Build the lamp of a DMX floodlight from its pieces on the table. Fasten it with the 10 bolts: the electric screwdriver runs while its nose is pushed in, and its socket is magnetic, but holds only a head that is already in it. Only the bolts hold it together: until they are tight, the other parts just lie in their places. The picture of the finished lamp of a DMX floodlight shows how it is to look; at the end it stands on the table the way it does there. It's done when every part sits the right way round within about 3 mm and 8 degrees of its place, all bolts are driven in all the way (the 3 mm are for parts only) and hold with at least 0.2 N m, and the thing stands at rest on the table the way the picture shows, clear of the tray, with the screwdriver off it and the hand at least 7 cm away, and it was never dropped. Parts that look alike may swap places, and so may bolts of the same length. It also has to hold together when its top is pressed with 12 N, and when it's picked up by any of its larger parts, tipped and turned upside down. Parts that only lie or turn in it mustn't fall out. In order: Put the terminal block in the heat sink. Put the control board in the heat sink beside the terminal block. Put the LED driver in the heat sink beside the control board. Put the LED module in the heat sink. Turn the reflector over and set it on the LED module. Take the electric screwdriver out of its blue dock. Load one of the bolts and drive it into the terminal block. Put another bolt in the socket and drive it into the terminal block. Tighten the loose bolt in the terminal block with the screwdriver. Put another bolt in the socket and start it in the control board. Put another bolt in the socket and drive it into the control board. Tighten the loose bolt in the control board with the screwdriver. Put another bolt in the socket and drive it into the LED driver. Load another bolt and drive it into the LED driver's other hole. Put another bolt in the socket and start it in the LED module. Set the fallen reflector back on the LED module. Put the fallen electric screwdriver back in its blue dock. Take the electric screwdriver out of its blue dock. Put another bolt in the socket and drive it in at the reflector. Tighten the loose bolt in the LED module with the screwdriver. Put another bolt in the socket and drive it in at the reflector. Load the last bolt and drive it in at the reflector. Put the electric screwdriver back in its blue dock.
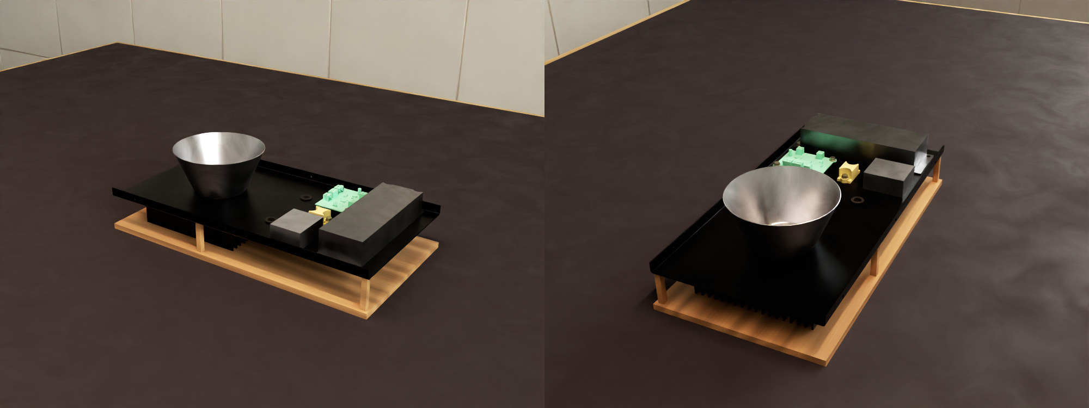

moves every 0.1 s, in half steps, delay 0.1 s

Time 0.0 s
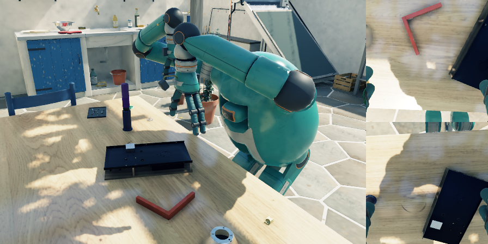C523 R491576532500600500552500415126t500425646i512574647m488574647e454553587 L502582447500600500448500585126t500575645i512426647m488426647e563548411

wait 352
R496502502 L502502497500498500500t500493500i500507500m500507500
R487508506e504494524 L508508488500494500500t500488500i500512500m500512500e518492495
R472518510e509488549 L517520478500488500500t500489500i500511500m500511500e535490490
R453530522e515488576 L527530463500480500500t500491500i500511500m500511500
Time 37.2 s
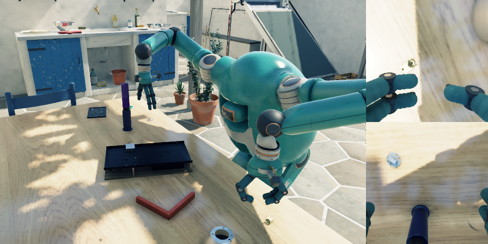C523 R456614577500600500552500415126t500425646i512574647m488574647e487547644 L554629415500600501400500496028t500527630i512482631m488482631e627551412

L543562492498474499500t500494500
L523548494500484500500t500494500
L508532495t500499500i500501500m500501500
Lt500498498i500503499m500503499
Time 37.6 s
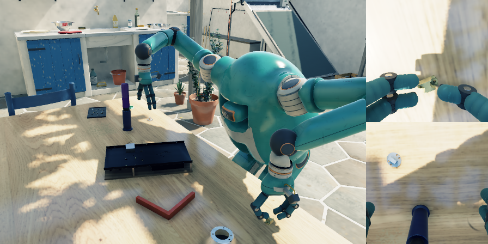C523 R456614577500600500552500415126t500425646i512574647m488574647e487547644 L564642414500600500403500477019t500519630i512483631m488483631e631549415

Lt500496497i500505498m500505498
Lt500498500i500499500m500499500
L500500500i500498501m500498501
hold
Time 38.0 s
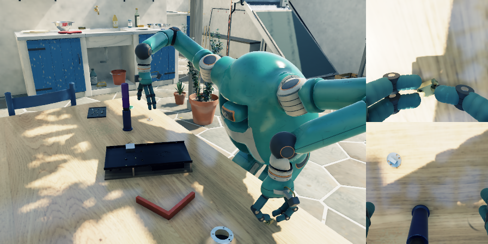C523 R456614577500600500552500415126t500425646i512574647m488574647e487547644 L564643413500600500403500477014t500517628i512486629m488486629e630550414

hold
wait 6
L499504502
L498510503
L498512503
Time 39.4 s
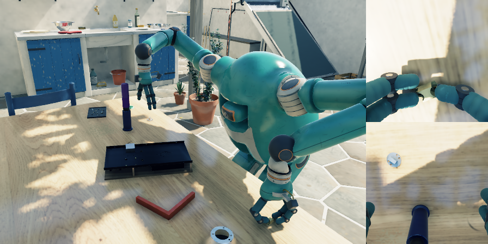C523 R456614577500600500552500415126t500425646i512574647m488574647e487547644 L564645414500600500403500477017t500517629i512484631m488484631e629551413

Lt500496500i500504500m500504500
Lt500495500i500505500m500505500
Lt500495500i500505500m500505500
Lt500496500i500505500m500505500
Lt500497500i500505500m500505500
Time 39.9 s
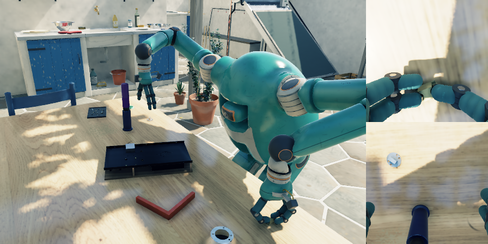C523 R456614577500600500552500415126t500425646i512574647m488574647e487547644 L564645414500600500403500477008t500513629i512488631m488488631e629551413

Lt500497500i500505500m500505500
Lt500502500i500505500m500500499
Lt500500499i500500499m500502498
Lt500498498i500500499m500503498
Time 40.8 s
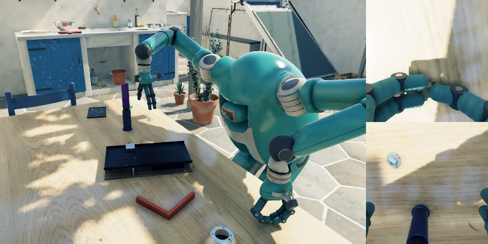C523 R456614577500600500552500415126t500425646i512574647m488574647e487547644 L564645414500600500403500477003t500511629i512493630m488490631e629551413

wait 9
L500492500
L500478500
L496450502500502500500e520494513
L491424506500506500500
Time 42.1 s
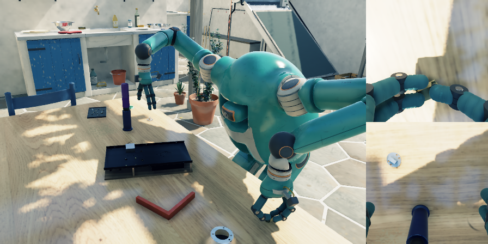C523 R456614577500600500552500415126t500425646i512574647m488574647e487547644 L564642414500600500403500478003t500511629i512493630m488490631e630550414

L474416519500510500500
L452424533500512500500
L429450547500512500500
L415478554500512500500
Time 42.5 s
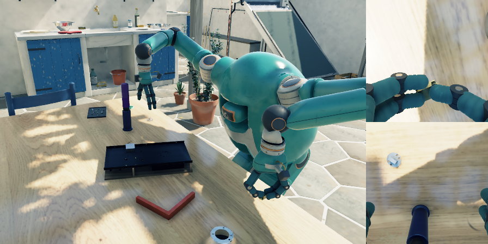C523 R456614577500600500552500415126t500425646i512574647m488574647e487548644 L556625419499600500401499485003t500511629i512493630m488490631e631549415

L409496560501510498500
L407500561500510500500e382530461
L409500562500512500500t500498500i500501500
L409500562500512500500
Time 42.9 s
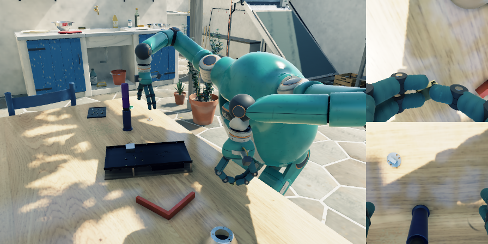C523 R456614577500600500552500415126t500425646i512574647m488574647e487548644 L539624430500600500400500492003t500511629i512493630m488490631e609556405

L411500564500510500500
L409500562499510502500t500498499m500504499
L407500561502510501500e384516517
L410498561502512501500
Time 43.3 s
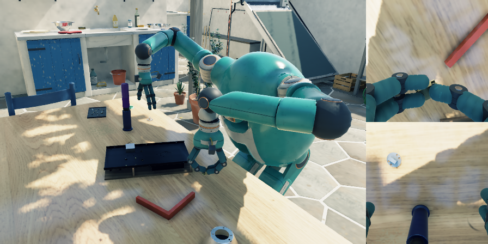C523 R456614577500600500552500415126t500425646i512574647m488574647e487548644 L517624445500600499400500501002t500511630i512494630m488491631e582562403

L410498561499512502500
L409502562499510502500
L407502561500510500500
L407500561500510500500m500503498
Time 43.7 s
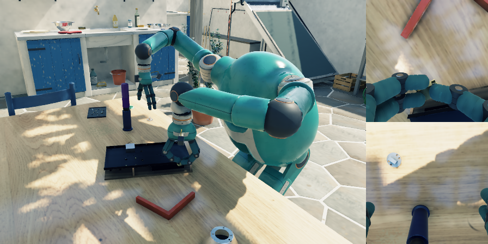C523 R456614577500600500552500415126t500425646i512574647m488574647e487548644 L500624456500600500400500508002t500511630i512494630m488491631e558565410

L410500561499512502500e414500563
Re500504500 L409500562501512503500
L407500561501510503500
L409502560500510500500
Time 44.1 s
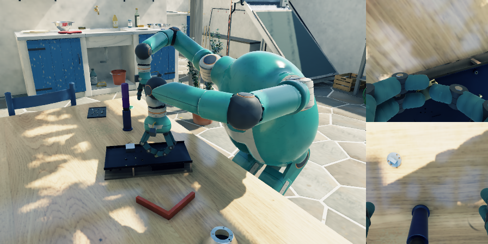C523 R456614577500600500552500415126t500425646i512574647m488574647e487547644 L478624471501600500402501517002t500511630i512494630m488491631e539566424

L407500561499512502500
L409506562499512502500
L420522553501510503500
L440542540501508503500
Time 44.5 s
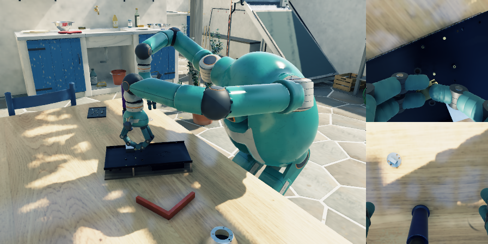C523 R456614577500600500552500415126t500425646i512574647m488574647e487548644 L460624482501600499403501524002t500511630i512494630m488491631e523568443

L465548520499506502500
L486538507
L497524501
hold
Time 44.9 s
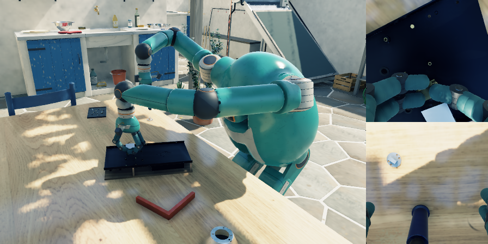C523 R456614577500600500552500415126t500425646i512574647m488574647e487548644 L451633488501600499404501529002t500511630i512494630m488491631e518572455

hold
hold
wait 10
L500500500499500502500
L501500498499502504500
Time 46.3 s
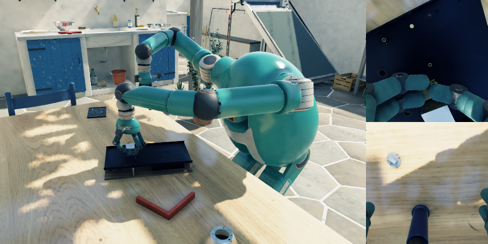C523 R456614577500600500552500415126t500425646i512574647m488574647e487548644 L452634488500600499404500529002t500511630i512494630m488491631e518573454

L503500499497504508500
L503502499497504508500
L502504501497502508500
L500506500
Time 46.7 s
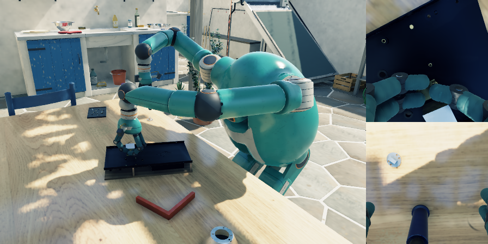C523 R456614577500600500552500415126t500425646i512574647m488574647e487548644 L452634488496600497405497531002t500511630i512494630m488491631e519573451

L500506500
hold
hold
hold
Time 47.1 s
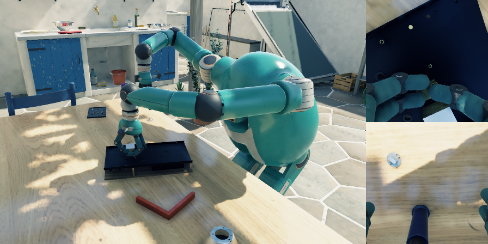C523 R456614577500600500552500415126t500425646i512574647m488574647e487548644 L452635488494600497405495531002t500511630i512494630m488491631e519573451

hold
hold
hold
hold
hold
hold
hold
hold
hold
hold
hold
hold
hold
hold
hold
hold
hold
hold
hold
hold
hold
hold
hold
hold
Lt500497498
hold
hold
Lm500503499
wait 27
Rt500503500i500497500m500497500 Lt500498499m500502499
R497502508500502500500t500512500i500489500m500489500 Lt500499500m500501500
R492504516500504500500i500488500m500488500 Lt500501500i500499500m500499500
R487508527500508500500t500510499i500489499m500489499 Lt500502500i500498500m500498500
R483512537500510500500t500507499i500490499m500490499 L500500500t500504500i500496500m500496500
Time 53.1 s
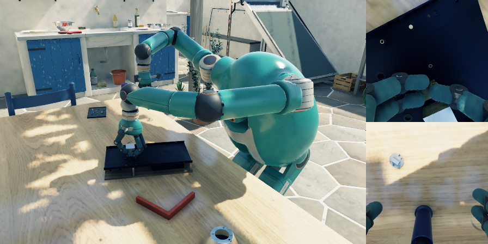C523 R455615578500600500551500414112t500435646i512564647m488564647e488547645 L452635488494600497405495531002t500511630i512494630m488491631e519573451

R479514543500512500500t500506500i500489500m500489500 L500490500t500505500i500495500m500495500
R474516550500514500500t500506500i500488500m500488500 L502476497i500495500
R472520558500516500500t500506500i500487498m500487498 L510454488t500501500i500495501
R471522562500516500500t500508500i500488494m500488494 L523440476501500498500
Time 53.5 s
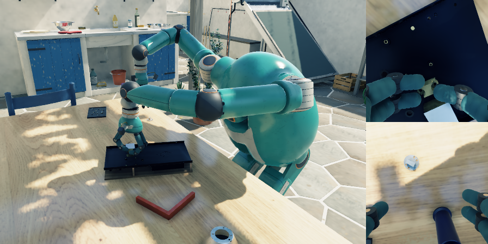C523 R450618589501600500542500409088t500444646i512549647m488549647e493545647 L452632487494600497405495531012t500516630i512489630m488486631e519572450

R470520564502518501500t500508500i500487487m500487487 L545448457
R470520564502518501500t500509499i500489486m500489486 L564468439499500497500
R470520564500518500500t500509495i500496493m500496493e513500506 L574482427
R470520564500518500500t500509492i500497496m500497496 L575488425502500497500e565486416
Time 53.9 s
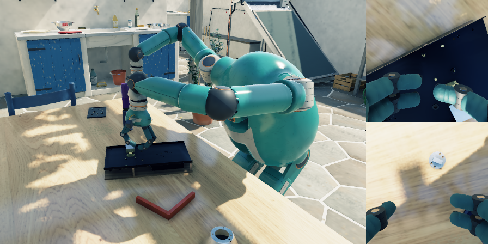C523 R444622601501600500531500405064t500452645i512534635m488534635e498543648 L461623479494600497405495531013t500516630i512486631m488485631e526566438

R469520566502518501500t500510488 L576492428
R470520564502518501500t500510491i500499500m500499500 L576490428
R470520564500518500500t500510499i500495498m500495498 L574490427501500496500
R470520564500518500500t500512501i500490496m500490496 L574492427
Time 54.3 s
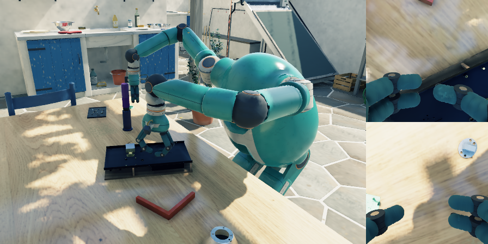C523 R437627616501600500517500401047t500467633i512531632m488531632e499543649 L479620462495600498405496531013t500516630i512486631m488485631e541564421

R468520563502518501500t500514498i500487494m500487494 L575492429502500497500
R470522561502518501500t500494498i500504501m500504501 L576490428
R471522562499518502500t500492496 L576492428e590486461
R470526564502518501500t500491497i500509503m500509503 L576490428501500496500
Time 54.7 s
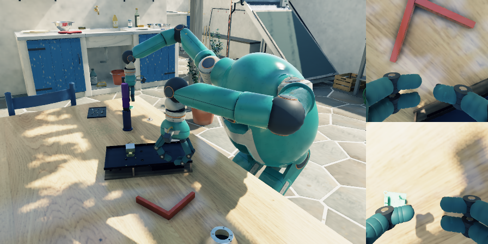C523 R431631628501600500505500400028t500477633i512522628m488522628e497545648 L494618448496600499405497531013t500516630i512486631m488485631e559563410

R471538560502518501500 L575490429
R474552550502520501500 L573490428
R484548532500514500500 L574492427501500498500
R494536513 L573492428502500497500e593482494
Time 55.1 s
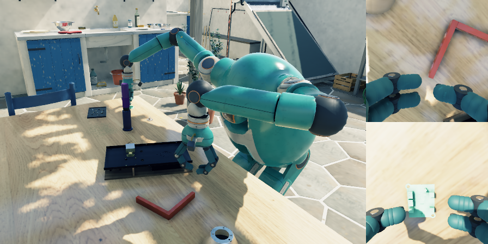C523 R424639640501600500491500400045t500468630i512530631m488530631e492549647 L510616433498600499405498531013t500516630i512486631m488485631e580560404

R498520503 L568492432
L561492439
L546494456
L529496471
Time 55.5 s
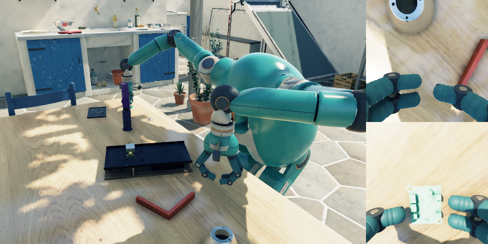C523 R424644642501600500489500401046t500468630i512531631m488531631e489550646 L526614417499600500405499531013t500516630i512486631m488485631e599557403

L514498485499500497500
hold
hold
hold
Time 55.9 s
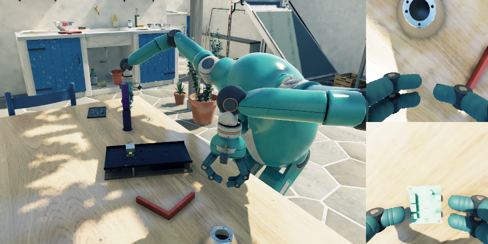C523 R423644642501600500489500401046t500468630i512531631m488531631e489550646 L529614415500600500405500531013t500516630i512486631m488485631e603556404

hold
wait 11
R502504501
R503508502
R504510501502502501500
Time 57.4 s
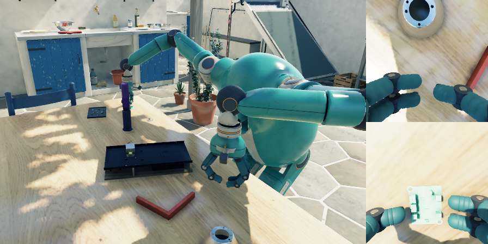C523 R424644642501600500489500401046t500468630i512531631m488531631e489550646 L529614415500600500405500531013t500516630i512486631m488485631e603556404

R503510499
R502510501
R501510503
R501510503
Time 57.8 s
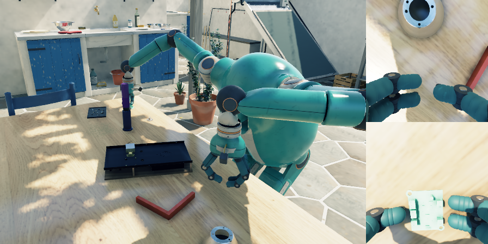C523 R424647642500600500488500401046t500468630i512531631m488531631e489551646 L529614415500600500405500531013t500516630i512486631m488485631e603556404

R500510500
R500500500
hold
hold
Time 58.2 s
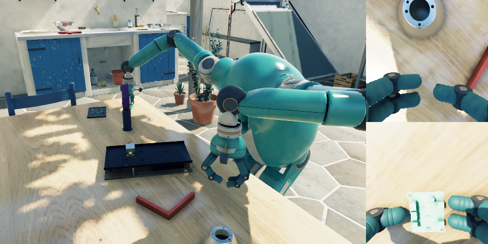C523 R424647642500600500488500401046t500468630i512531630m488531630e489551646 L529614415500600500405500531013t500516630i512486631m488485631e603556404

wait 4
Ri500499500m500499500
Rt500503500i500495500m500495500
hold
Rt500505500i500495500m500495500
Rt500505500i500495500m500495500
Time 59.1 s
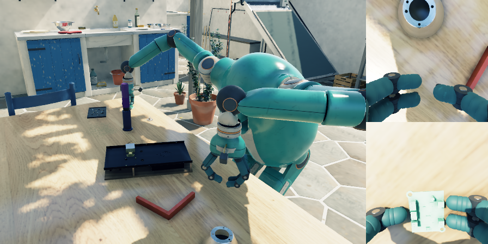C523 R424647642500600500488500401040t500470630i512527630m488527630e489551646 L529614415500600500405500531013t500516630i512486631m488485631e603556404

Ri500495500m500495500
Rt500503499i500495500m500495500
Rt500500499i500499500m500499500
hold
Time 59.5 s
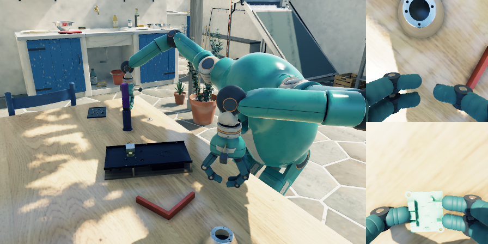C523 R424647642500600500488500401033t500473630i512524631m488524631e489551646 L529614415500600500405500531013t500516630i512486631m488485631e603556404

Rt500501499i500500499m500500499
Rt500504499i500498499m500498499
hold
hold
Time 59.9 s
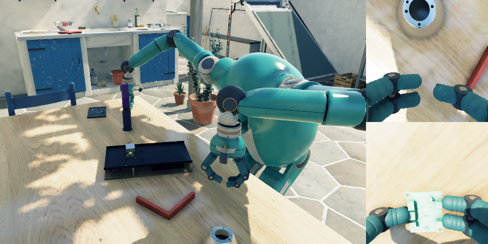C523 R424647642500600500488500401034t500473629i512524630m488524630e489551646 L529614415500600500405500531013t500516630i512486631m488485631e603556404

Rt500502499
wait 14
R500496500
R500486500
R501470498t500502500m500497499
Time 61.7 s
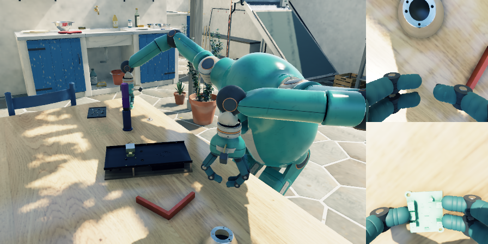C523 R424647642500600500488500401033t500473629i512523630m488523630e489551646 L529614415500600500405500531013t500516630i512486631m488485631e603556404

R501444496500506500500
R502420494500512500500
R502406489498518499500
R498402482498520499500
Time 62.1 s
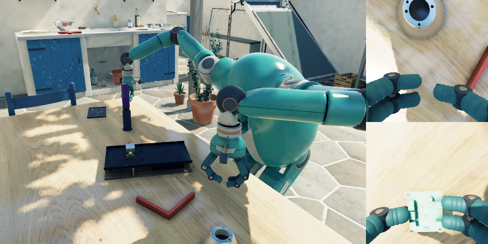C523 R425633641500600500482500402033t500473630i512523630m488523630e493547647 L529614415500600500405500531013t500516630i512486631m488485631e603556404

R486412460500524500500
R474432438500526500500
R465462418500526500500
R460488407500524500500
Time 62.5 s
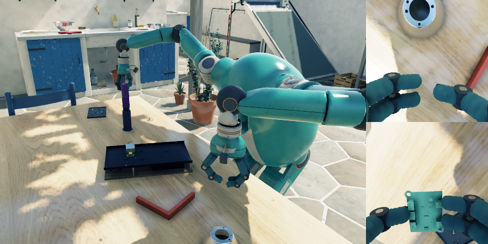C523 R421616631500600500465500407033t500473630i512523630m488523630e494545647 L529614415500600500405500531013t500516630i512486631m488485631e603556404

R458500403498522499500
R455502404498520499500
R454500403500520500500
R456500399500522500500
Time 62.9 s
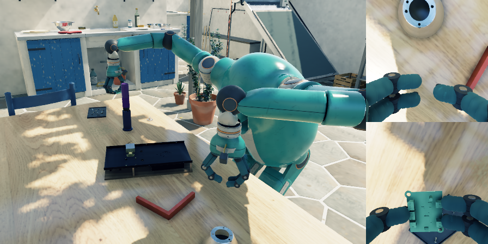C523 R412616611501600500450500413033t500473630i512523630m488523630e482552642 L529614415500600500405500531013t500516630i512486631m488485631e603556404

R463500399500524500500
R468500398500522500500e443532444
R478500398499522502500
R487500396501524503500t500503499
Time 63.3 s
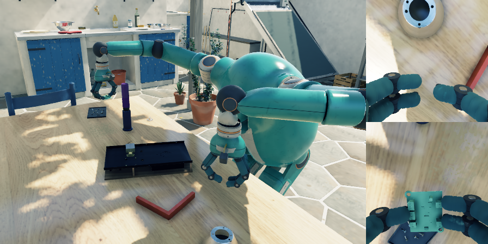C523 R405615589501600500436500423033t500473630i512523630m488523630e469562631 L529614415500600500405500531013t500516630i512486631m488485631e603556404

R498502396500524500500
R507500395500524500500
R517502394500524500500
R525500397500524500500e475506448
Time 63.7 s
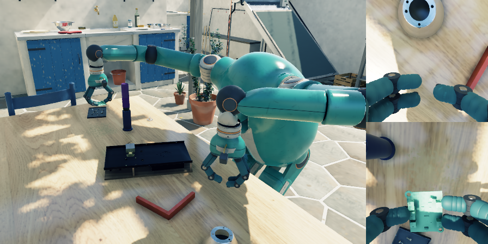C523 R405615567500600500423500436033t500473630i512523630m488523630e460566618 L529614415500600500405500531013t500516630i512486631m488485631e603556404

R534500400499524502500
R542498403499522502500
R550498406498522499500
R555500409498522499500
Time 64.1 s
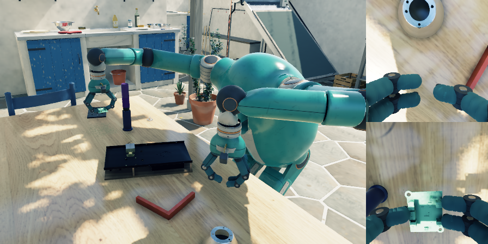C523 R413615545500600500414500450033t500473630i512523630m488523630e456568607 L529614415500600500405500531013t500516630i512486631m488485631e603556404

R558500411500522500500
R558500411500522500500e488502445
R556502410498522499500m500498500
R553506411498522499500
